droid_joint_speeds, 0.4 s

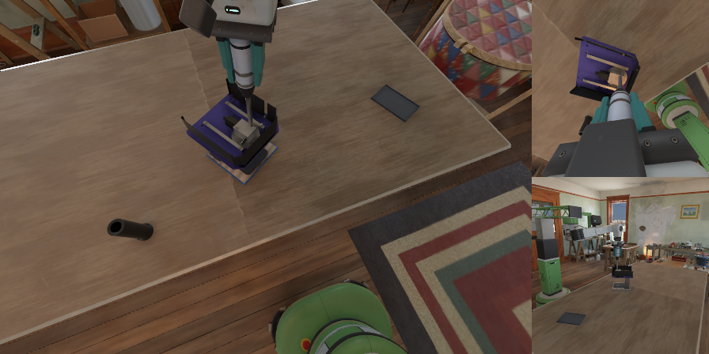R joints 39 93 -80 121 98 -96 113, 782 109 311, 0 1 -100, -50 -87 -1, 36. Torso joints 423. Base. Head -20 68. Camera 495 176 558, 34 -13 -93, -34 -94 0

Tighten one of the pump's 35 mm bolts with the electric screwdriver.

[0.00, 0.00, 0.00, 0.01, 0.00, 0.00, 0.00, 1.00, 0.000, 0.000, 0.000, 0.000, 0.00, 0.00]
